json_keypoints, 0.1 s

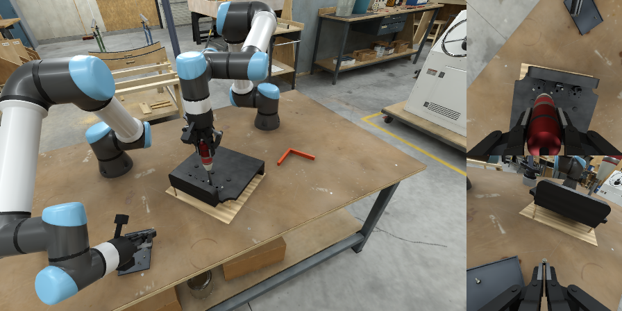R 575 -320 80, -55 61 -57, 59 77 25, 2. L 472 -73 264, 1 1 -100, -72 -69 -1, 37. Camera 1076 -218 724, -72 29 -63, 41 91 -5
{"right": {"points": [641.9, -393.0, 148.4, 568.8, -328.7, 77.3, 582.1, -311.5, 82.7]}, "left": {"points": [471.1, -73.2, 384.3, 451.3, -92.4, 264.1, 492.4, -52.8, 264.6]}}

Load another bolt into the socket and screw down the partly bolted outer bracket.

{"right": {"points": [642.0, -396.1, 137.2, 567.4, -321.8, 78.5, 582.9, -306.2, 82.9]}, "left": {"points": [471.1, -73.2, 380.3, 454.4, -88.9, 260.2, 488.3, -56.2, 260.5]}}
